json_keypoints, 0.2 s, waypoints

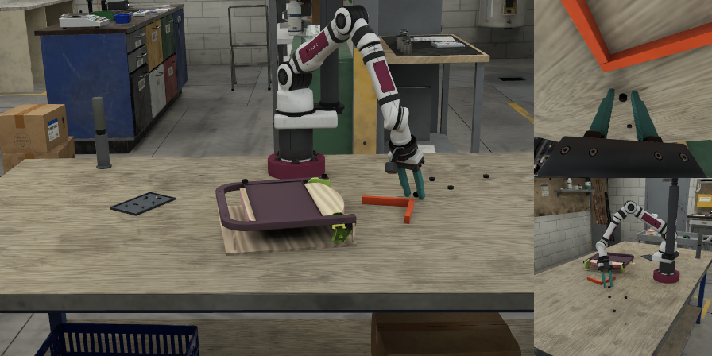R 252 313 15, -34 25 -91, -59 -81 0, 30. Camera 2108 45 635, -95 -6 -29, -5 100 -3
{"arm": {"points": [293.1, 283.0, 123.2, 267.0, 333.4, 14.6, 237.4, 293.0, 14.5]}}

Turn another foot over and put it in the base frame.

{"arm": {"points": [292.8, 284.5, 123.1, 262.0, 327.0, 14.0, 243.0, 301.0, 14.0]}}
